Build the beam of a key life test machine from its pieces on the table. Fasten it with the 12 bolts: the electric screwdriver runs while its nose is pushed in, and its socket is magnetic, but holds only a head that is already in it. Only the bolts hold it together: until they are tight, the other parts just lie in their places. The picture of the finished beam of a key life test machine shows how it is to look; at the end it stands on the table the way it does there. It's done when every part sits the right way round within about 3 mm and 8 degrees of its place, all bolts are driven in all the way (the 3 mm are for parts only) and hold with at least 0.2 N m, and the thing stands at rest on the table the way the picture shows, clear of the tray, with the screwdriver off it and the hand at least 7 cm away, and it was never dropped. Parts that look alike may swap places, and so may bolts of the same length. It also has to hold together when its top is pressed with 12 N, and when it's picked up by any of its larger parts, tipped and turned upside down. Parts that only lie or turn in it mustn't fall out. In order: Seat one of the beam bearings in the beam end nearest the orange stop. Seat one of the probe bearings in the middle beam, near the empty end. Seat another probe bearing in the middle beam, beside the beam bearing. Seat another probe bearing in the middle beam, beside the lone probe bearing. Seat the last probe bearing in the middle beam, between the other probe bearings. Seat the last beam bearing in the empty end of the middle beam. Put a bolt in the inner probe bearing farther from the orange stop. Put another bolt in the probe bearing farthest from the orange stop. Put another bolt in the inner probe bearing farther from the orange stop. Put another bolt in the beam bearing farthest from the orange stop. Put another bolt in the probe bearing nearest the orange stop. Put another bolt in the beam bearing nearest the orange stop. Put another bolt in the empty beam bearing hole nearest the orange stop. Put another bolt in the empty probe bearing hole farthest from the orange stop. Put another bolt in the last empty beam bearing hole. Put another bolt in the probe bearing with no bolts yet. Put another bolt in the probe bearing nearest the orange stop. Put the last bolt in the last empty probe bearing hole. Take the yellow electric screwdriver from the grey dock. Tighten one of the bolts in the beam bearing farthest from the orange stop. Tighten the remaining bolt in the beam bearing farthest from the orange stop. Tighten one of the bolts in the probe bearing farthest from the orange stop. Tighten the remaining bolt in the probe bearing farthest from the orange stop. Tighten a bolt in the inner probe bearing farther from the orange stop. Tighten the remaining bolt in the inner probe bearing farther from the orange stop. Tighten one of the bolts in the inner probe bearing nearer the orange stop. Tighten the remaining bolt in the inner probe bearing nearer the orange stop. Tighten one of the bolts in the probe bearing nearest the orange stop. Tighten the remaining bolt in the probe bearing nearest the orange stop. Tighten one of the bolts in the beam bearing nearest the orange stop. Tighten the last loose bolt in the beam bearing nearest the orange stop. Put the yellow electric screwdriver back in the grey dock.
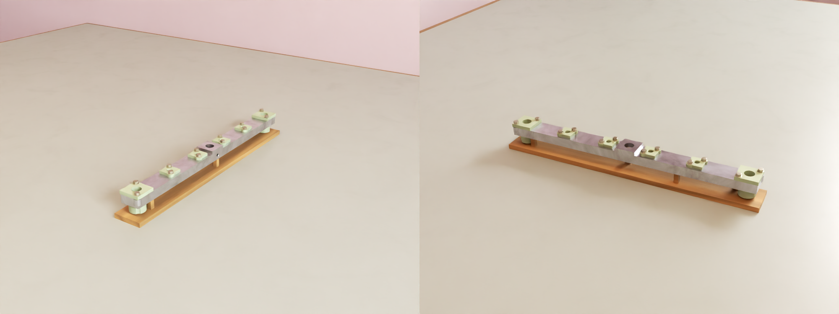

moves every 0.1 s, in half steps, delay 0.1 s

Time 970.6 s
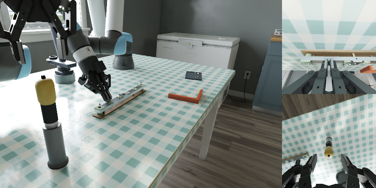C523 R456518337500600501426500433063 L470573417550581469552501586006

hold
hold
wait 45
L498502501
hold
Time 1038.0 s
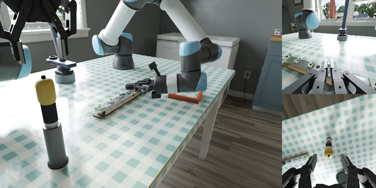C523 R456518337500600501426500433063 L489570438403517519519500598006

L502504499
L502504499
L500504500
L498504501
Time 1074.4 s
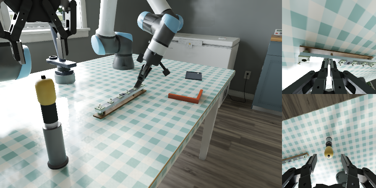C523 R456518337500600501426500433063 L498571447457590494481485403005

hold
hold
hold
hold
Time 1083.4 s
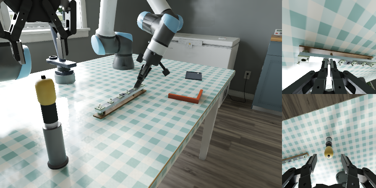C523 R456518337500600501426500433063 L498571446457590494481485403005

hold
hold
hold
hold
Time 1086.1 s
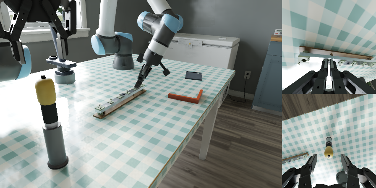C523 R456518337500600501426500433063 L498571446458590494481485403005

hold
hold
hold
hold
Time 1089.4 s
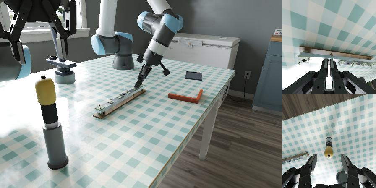C523 R456518337500600501426500433063 L498571446457590494481485403005

L499502498
L499504498
hold
L500504500
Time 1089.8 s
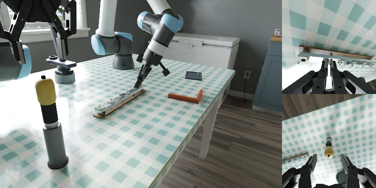C523 R456518337500600501426500433063 L498571446457590494481485403005

hold
L501504502
hold
hold
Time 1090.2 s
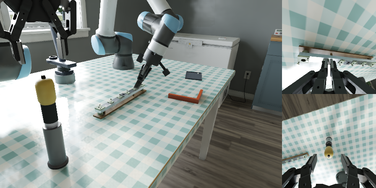C523 R456518337500600501426500433063 L498571446457590494481484403005

L499504503
hold
L498504504
hold
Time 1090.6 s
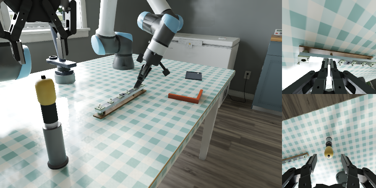C523 R456518337500600501426500433063 L498571446457590494481484403005

L497504502
L496502500
hold
L500504500
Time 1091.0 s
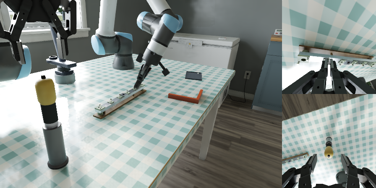C523 R456518337500600501426500433063 L497571447458590494481484403005

hold
L503508501
hold
L500500500
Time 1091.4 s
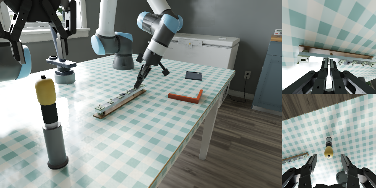C523 R456518337500600501426500433063 L497571446457590494481484403005

hold
hold
hold
hold
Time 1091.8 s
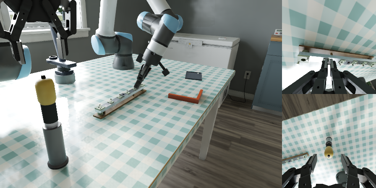C523 R456518337500600501426500433063 L497571447457590494481485403005

hold
hold
hold
hold
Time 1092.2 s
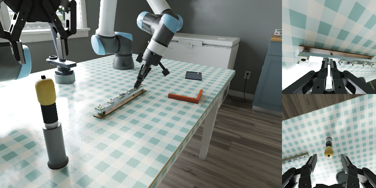C523 R456518337500600501426500433063 L497571447457590494481485403005

hold
hold
hold
hold
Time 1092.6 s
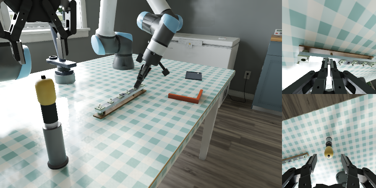C523 R456518337500600501426500433063 L497571447457590494481485403005

hold
hold
hold
hold
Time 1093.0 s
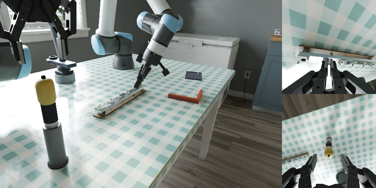C523 R456518337500600501426500433063 L497571446458590494481485403005

hold
hold
hold
hold
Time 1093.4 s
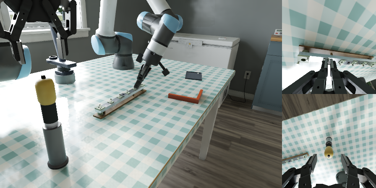C523 R456518337500600501426500433063 L497571446458590494481485403005

hold
hold
hold
hold
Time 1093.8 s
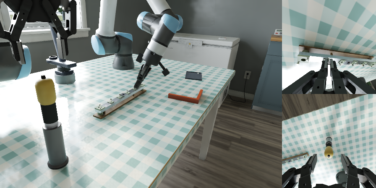C523 R456518337500600501426500433063 L497571446458590494481485403005

hold
hold
hold
hold
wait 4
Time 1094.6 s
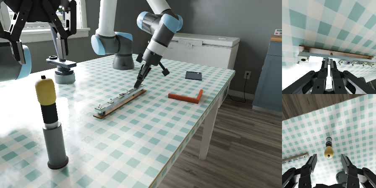C523 R456518337500600501426500433063 L497571446458590494481485403005

hold
hold
hold
hold
hold
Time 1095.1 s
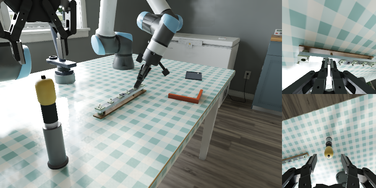C523 R456518337500600501426500433063 L497571446458590494481485403005

hold
hold
hold
hold
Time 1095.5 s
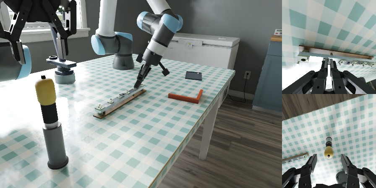C523 R456518337500600501426500433063 L497571446458590494481485403005

L501502502
hold
L500502500
L499502498
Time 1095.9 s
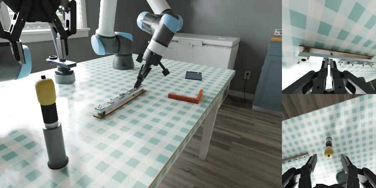C523 R456518337500600501426500433063 L498571447457590494481484403005

hold
L499504498
L502502499
hold
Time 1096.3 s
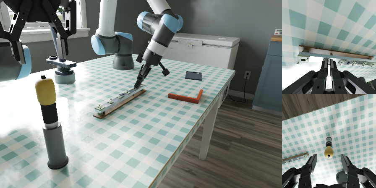C523 R456518337500600501426500433063 L497571446457590494481485403005

L504502500
hold
L503502501
L501504502
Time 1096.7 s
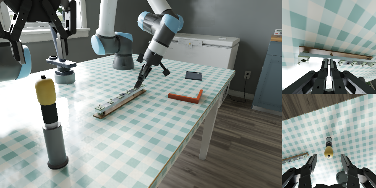C523 R456518337500600501426500433063 L498571446457590494481485403005

L499502503
hold
hold
L497504499
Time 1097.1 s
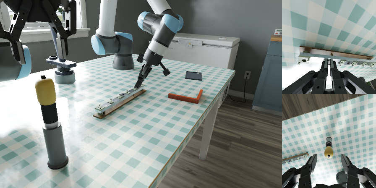C523 R456518337500600501426500433063 L498571447457590494481484403005

L497506499
L499508498
L500500500
hold
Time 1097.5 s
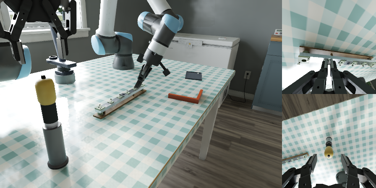C523 R456518337500600501426500433063 L498571447457590494481485403005

hold
L499500498
hold
hold
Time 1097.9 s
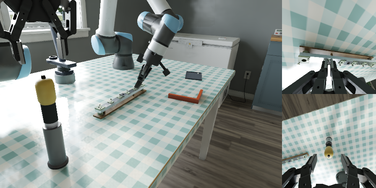C523 R456518337500600501426500433063 L498571446457590494481485403005

hold
hold
hold
hold
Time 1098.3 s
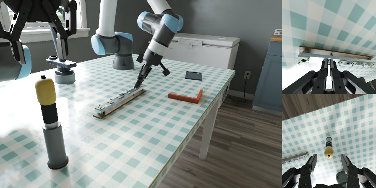C523 R456518337500600501426500433063 L498571446458590494481485403005

hold
hold
hold
hold
hold
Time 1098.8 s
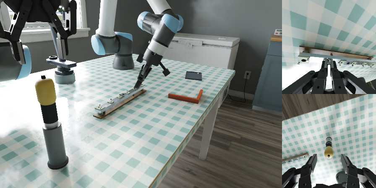C523 R456518337500600501426500433063 L498571446458590494481485403005

hold
hold
hold
hold
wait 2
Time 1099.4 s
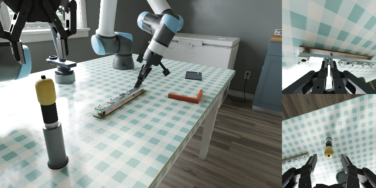C523 R456518337500600501426500433063 L498571446458590494481485403005

hold
hold
hold
hold
hold
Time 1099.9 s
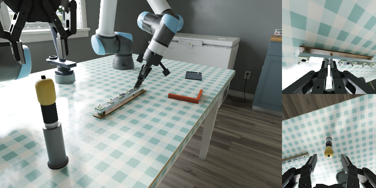C523 R456518337500600501426500433063 L498571446458590494481485403005

hold
hold
hold
hold
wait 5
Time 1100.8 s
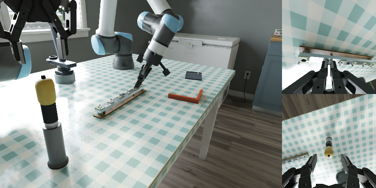C523 R456518337500600501426500433063 L498571446458590494481485403005

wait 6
L500502500
hold
L499502503
hold
L497502502
